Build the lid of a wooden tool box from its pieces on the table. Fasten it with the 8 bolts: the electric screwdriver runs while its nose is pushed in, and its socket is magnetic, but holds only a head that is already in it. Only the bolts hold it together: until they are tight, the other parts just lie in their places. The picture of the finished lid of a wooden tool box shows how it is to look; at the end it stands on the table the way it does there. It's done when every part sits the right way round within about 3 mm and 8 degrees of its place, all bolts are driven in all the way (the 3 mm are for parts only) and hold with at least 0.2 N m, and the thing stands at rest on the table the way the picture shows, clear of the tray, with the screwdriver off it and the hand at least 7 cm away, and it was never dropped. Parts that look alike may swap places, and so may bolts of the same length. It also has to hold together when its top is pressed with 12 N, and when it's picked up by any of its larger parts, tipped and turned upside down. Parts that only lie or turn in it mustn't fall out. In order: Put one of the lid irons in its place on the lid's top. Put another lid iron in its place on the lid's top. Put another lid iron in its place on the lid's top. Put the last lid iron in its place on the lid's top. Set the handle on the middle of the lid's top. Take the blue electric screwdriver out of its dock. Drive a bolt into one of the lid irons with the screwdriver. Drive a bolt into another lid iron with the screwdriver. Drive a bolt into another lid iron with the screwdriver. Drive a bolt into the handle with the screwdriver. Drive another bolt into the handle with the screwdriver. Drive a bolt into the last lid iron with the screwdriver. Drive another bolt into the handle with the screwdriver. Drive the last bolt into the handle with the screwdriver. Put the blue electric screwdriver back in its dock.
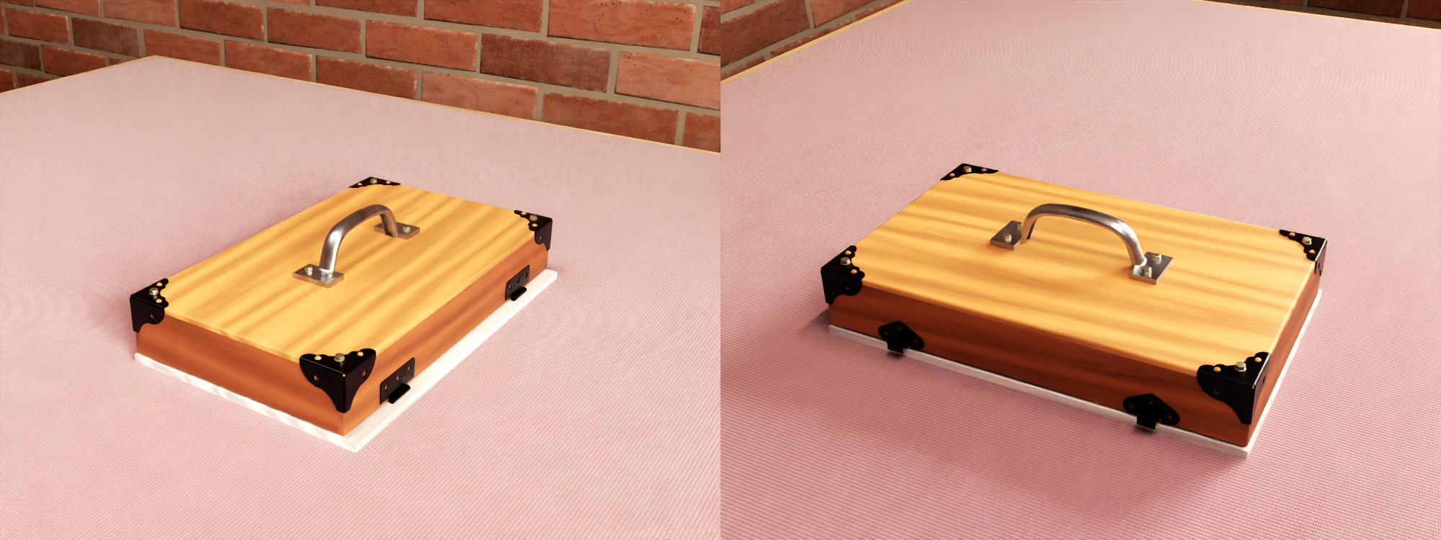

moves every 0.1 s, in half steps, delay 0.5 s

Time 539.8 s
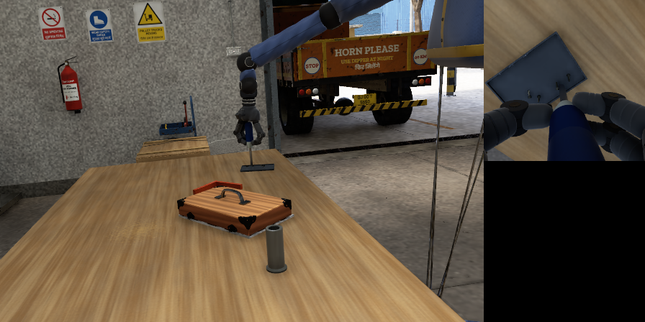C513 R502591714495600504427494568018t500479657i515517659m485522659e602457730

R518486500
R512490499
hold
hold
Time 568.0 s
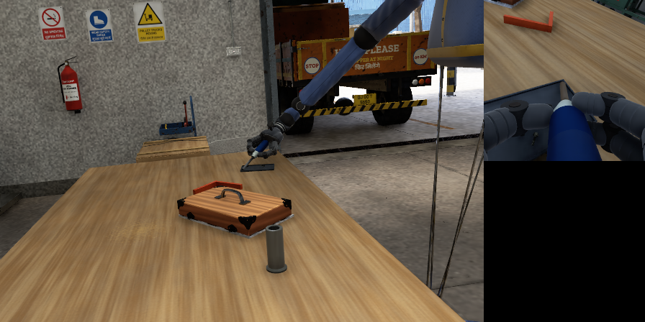C513 R506603714437547439425482564018t500479657i515516659m485522659e643482739

R518486514
R512490507
R504494501
hold
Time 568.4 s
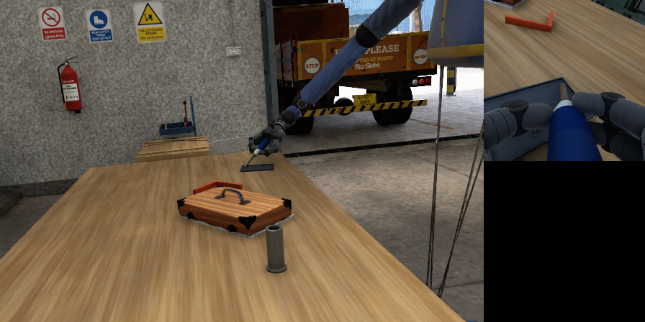C513 R509601717437547439425482564018t500479657i515516659m485522659e645480740

hold
hold
hold
hold
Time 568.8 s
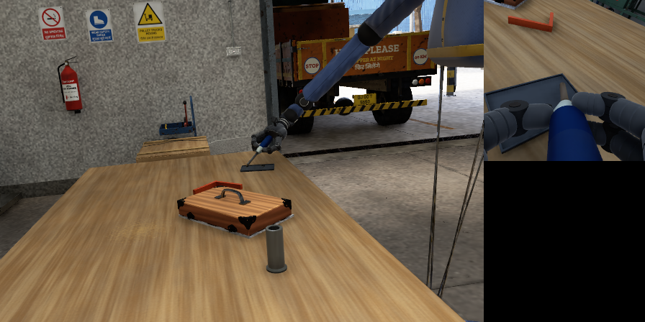C513 R512600721437547439425482564018t500479657i515516659m485522659e647478742

hold
hold
hold
hold
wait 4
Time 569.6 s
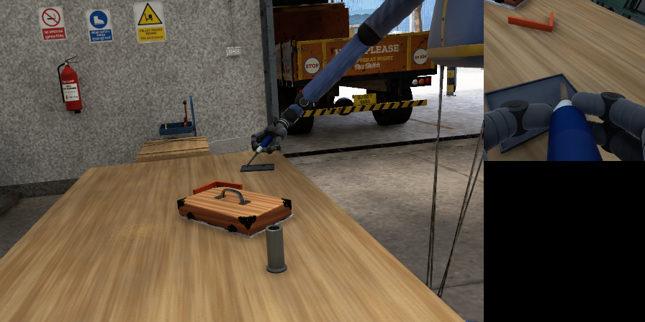C513 R512600720437547439425482564018t500479657i515516659m485522659e647478742

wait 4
Ri500495499
hold
hold
hold
Ri500495498
hold
hold
hold
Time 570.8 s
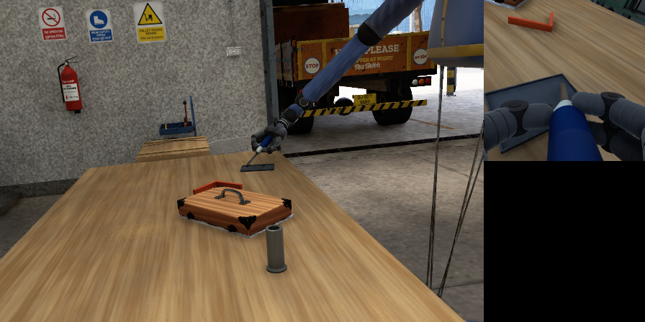C513 R512600720437547439425482564018t500479657i515516659m485522659e647478742

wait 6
R503494495
R502488489
R501480479502500501500
R499470461506498501500
R497462443510496500500
R496456429516496498500e499462513
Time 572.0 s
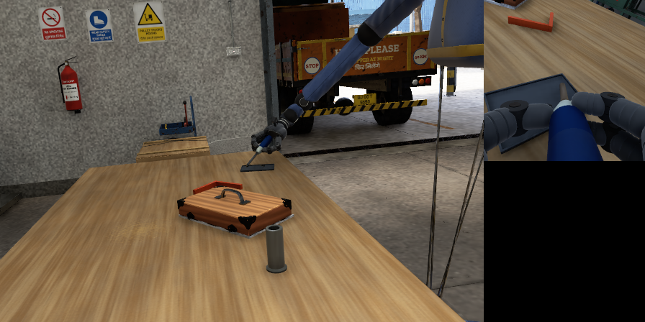C513 R512600720437547439425482564018t500479657i515516659m485522659e647478742

R496456419520494497500
R492454414520492497500
R494460411521490495500
R491462408522490497500
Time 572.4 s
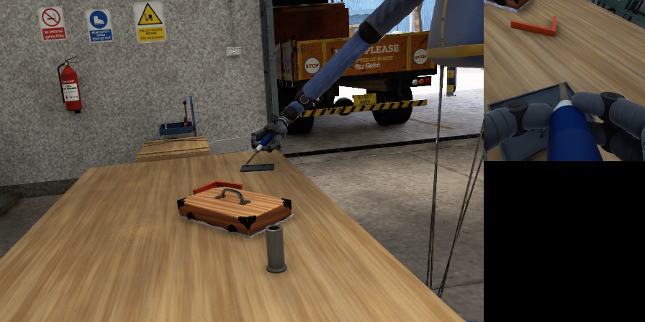C513 R511596714437549439425480563018t500479657i515516659m485522659e649476743

R490464406522488497500e471484499
R493466407521488495500
R491466408521488495500
R492470405521488495500
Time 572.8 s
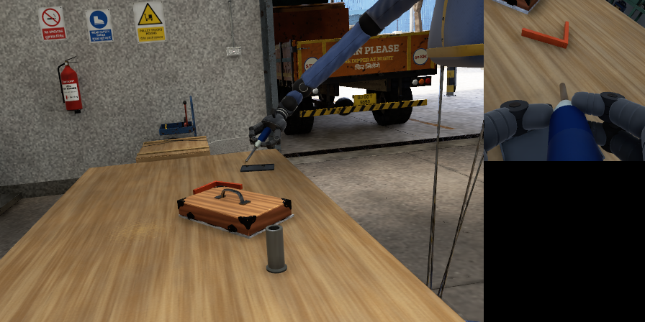C513 R510588697440557444422473556018t500479657i515516659m485522659e650467746

R490470404521488495500e446498488
R490472404521488495500
R490472406521488495500
R492476403521488493500e427502476
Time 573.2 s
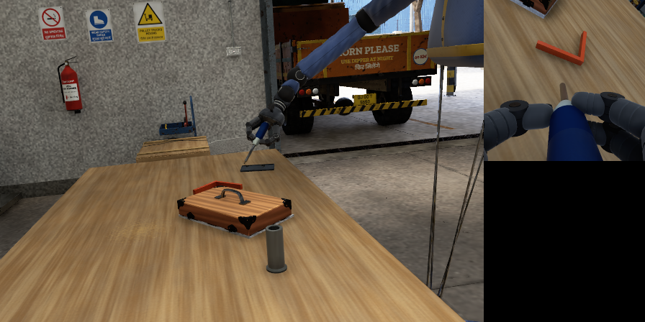C513 R508582678446567450417467545018t500479657i515516659m485522659e645463746

R492476403521488493500
R490478404521486493500
R490478402519486494500e407500460
R488480402519486494500
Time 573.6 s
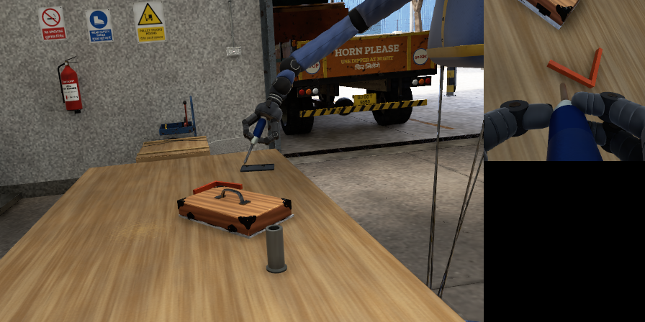C513 R506577658452576457413463532018t500479657i515516659m485522659e635463743

R488482402521486491500
R487482400521486491500e392496435
R488482402519486492500
R489482400519486492500e392490422
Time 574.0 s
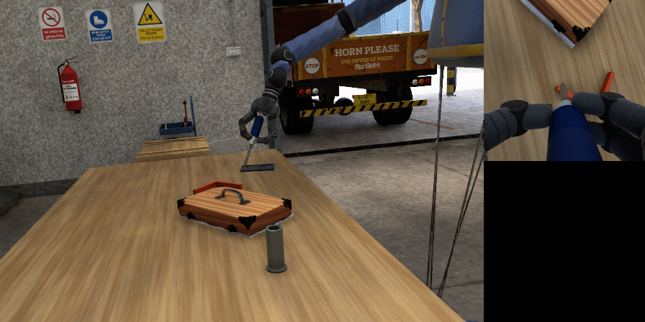C513 R504573638459584464409463518018t500479657i515516659m485522659e619464737

R491486399519486492500
R489484400518484490500e394486407
R487486400518484490500
R487488400516486490500e403484393
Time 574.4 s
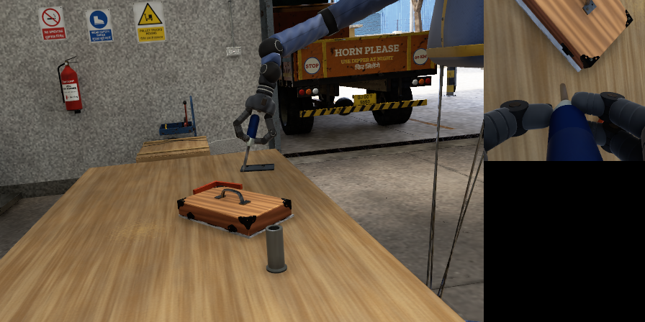C513 R501570618466590473406466503018t500479657i515516659m485522659e598464726

R490490402516486490500
R487492400516484490500
R487494400516484490500e420486377
R487496400516484488500e420458369
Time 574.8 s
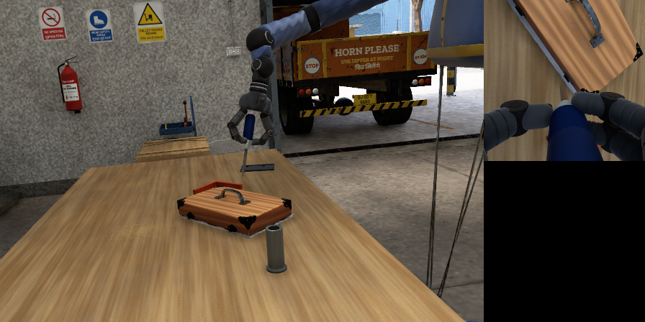C513 R499568597475595481405472488018t500479657i515516659m485522659e575462708

R488498404516486488500e430452368
R489498410512488491500e444454375
R496506419511490493500t500513493e457460387
R495508435507492496500e471478412
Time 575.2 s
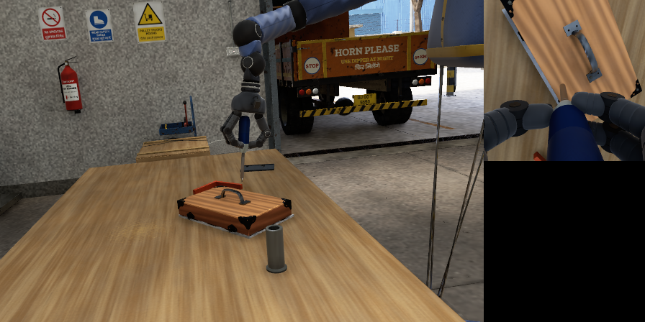C513 R496567576483598490405481475018t500479657i515516659m485522659e556459684

R497512453503496497500
R500512471
R501508485
R502506491
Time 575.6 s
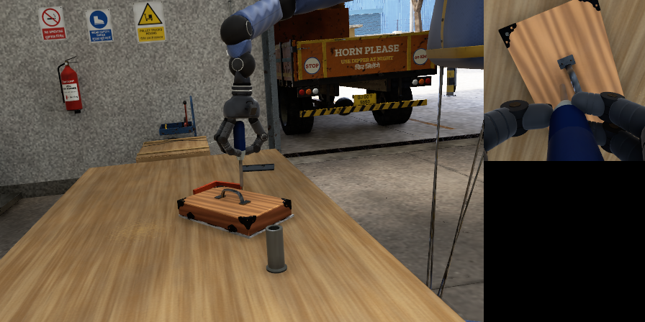C513 R493568557492600498407492464018t500479657i515516659m485522659e541450656

R503502495
hold
hold
hold
